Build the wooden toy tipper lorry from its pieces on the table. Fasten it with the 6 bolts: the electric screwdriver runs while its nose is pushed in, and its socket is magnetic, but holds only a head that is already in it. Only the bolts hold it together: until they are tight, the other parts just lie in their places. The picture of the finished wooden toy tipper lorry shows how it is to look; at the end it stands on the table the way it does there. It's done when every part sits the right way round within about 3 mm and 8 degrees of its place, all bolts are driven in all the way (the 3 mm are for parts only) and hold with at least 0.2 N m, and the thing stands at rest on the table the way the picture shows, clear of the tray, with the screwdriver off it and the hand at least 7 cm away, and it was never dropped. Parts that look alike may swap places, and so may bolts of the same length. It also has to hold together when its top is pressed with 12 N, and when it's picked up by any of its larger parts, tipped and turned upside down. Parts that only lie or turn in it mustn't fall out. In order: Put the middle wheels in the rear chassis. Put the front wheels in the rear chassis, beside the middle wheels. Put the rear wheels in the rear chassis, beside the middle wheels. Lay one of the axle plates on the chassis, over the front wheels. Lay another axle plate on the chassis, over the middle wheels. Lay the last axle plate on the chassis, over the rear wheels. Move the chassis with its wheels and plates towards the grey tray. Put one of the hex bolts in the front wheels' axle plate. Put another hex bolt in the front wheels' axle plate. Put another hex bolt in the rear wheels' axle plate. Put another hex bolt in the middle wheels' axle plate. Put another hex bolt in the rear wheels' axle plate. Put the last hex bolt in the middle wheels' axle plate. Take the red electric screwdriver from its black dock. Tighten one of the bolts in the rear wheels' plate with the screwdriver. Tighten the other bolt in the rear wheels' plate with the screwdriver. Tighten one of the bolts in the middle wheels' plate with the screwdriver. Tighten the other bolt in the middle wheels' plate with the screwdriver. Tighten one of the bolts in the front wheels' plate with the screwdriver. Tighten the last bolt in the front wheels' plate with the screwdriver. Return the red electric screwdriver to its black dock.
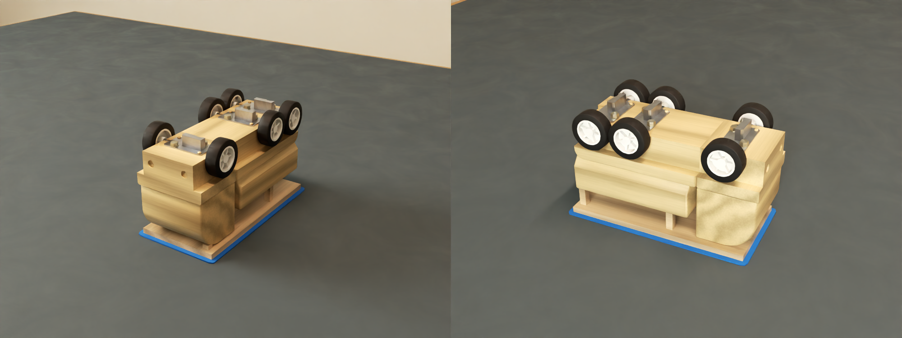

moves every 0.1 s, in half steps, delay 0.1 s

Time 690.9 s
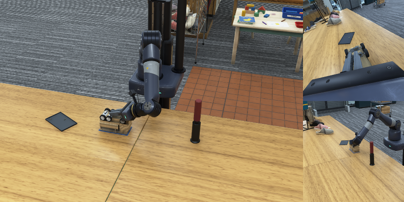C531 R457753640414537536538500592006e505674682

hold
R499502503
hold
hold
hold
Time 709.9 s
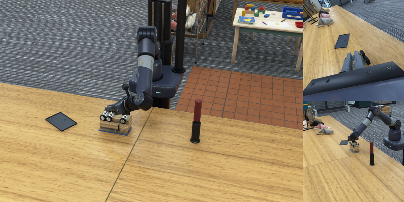C531 R450748644426548547554500584010e500670685

R425506534470560466500
R429506533465562468500
R432508530460562474500
R431510526458564479500
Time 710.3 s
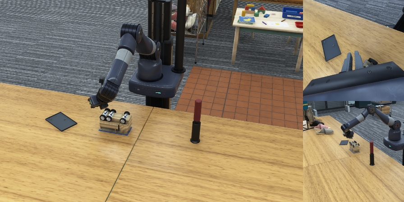C531 R434750651465574557585500552010e481668689

R434512523456562485500
R436510522453562490500
R434512518452562497500
R428516514453562501500
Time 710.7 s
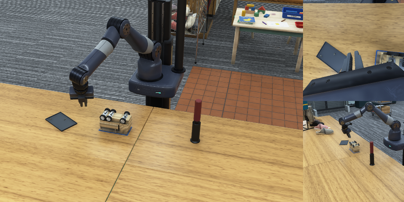C531 R420752656497593537600501506010e465665699

R422524514453562507500
R419536518456560512500
R430548518461556515500
R445560512468546516500
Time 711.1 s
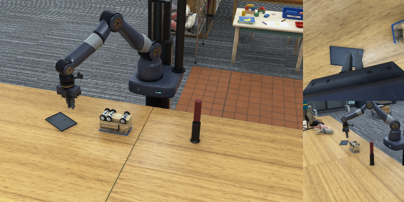C531 R402759659501600503592501460010e455661710

R466558506478532515500
R488546502486518509500
R500528500493508505500
hold
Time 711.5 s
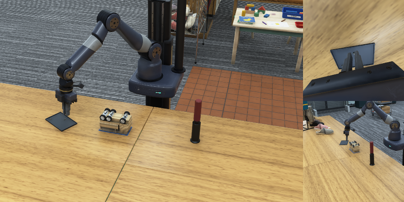C531 R396770660492599489581500441010e451662713

hold
hold
hold
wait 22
R500500500500502500500
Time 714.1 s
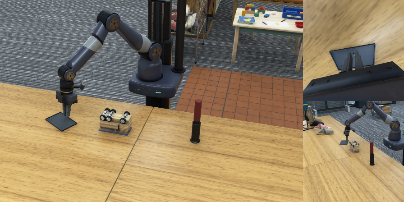C531 R396771660491599489581500441010e451662713

R495506498500506500500
R495512498500508500500
R497516499
R500514500500502500500
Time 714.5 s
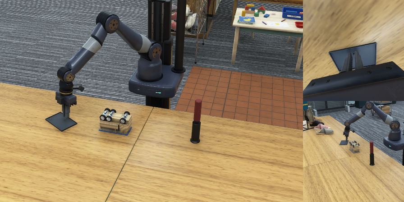C531 R396773660491599489578500438010e450663712

R501510502
R501508502
R501506504
R501504504
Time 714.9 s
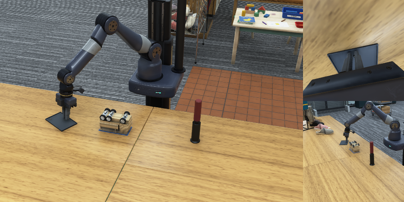C531 R395776660491599489578500437010e449665711

hold
hold
R503500501500500500490
hold
hold
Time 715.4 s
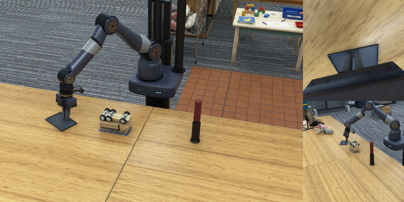C531 R396776660491599489578500437007e449665711

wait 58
R501498502
R502484499502496499500
R510468498505490496500
R530460495512478491500
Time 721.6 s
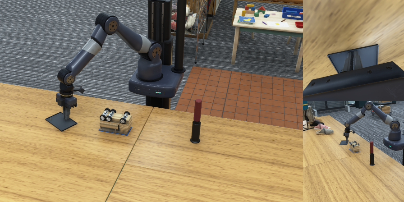C531 R396776660491599490578500438006e450664711

R553458493521466488500
R567458490531454486500
R572458486539444483500
R570464487544438486500
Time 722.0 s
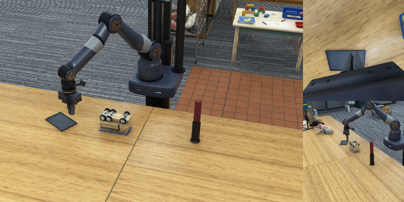C531 R406766658500600504592501460006e454663709

R565468486546436491500
R562470488546438498500
R560468490546438504500
R558468489544436509500
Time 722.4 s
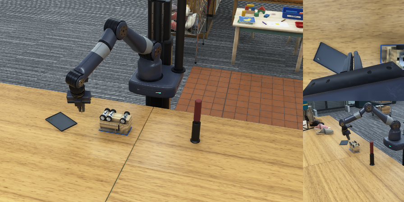C531 R418760655499594533600501500006e462667698

R555466486542438514500
R553466482541438519500
R554466478539438524500
R557464474534440528500
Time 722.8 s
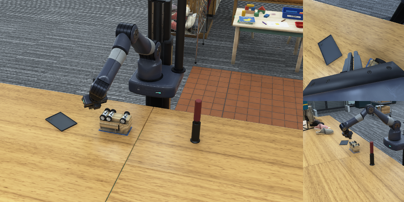C531 R433751651465574557585500553006e478669689

R560466471528444530500
R558476472521452528500
R550490475515460522500
R527512486509476514500
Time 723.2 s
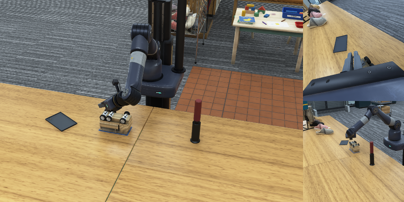C531 R446745644428550548555500583006e495668686

R507524497505490507500
R500518500
hold
R499500503
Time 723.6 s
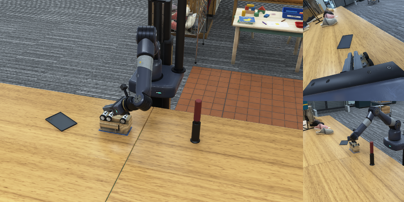C531 R449748642419543541545499589006e499670684

hold
hold
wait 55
R499506503
R499514503
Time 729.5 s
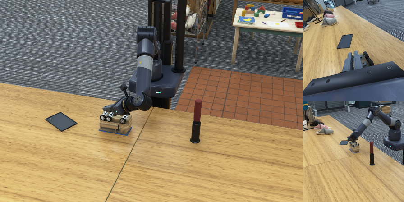C531 R449748642420543541545500589006e499670684

R499520503
R501518502
R501512502
R499506503
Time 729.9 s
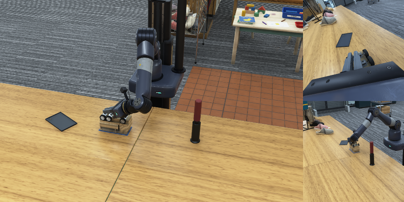C531 R449752642420543541545500589006e499672683

hold
hold
R500498500
R500500500
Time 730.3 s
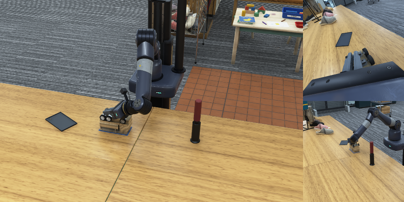C531 R449753642420543541545500589006e499673683

hold
R499500503
R499500503
hold
hold
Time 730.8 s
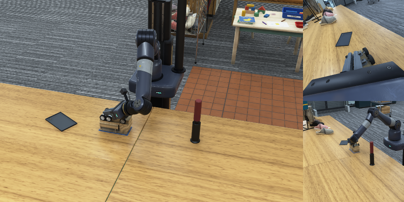C531 R449753642420543541545500589006e499673682

hold
hold
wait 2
R501500502
R501504502
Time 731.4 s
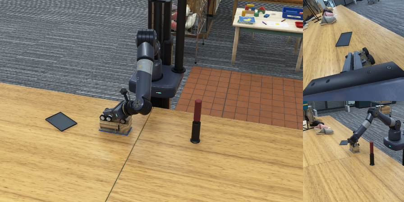C531 R449753642420543541545500589006e499673682

R501504502
R501502502
R501502502
hold
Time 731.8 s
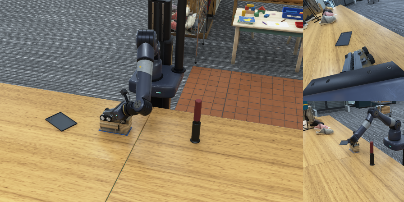C531 R449754642419543541545500589006e499674682

hold
hold
hold
R501500502499500498514
